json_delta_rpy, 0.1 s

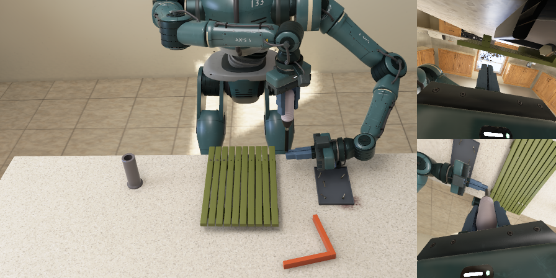R 419 147 239, 0 0 -100, 60 -80 0, 34. L 417 157 67, 3 -99 -11, 100 3 0, 1. Base. Camera 1444 103 988, -76 -13 -64, -10 99 -9

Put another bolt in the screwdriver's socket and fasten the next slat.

{"right": {"position": {"x": -0.6, "y": -0.1, "z": 0.7}, "rotation": {"roll": 0.0, "pitch": 0.1, "yaw": -7.9}, "grip": 0.00}, "left": {"grip": 0.00}}
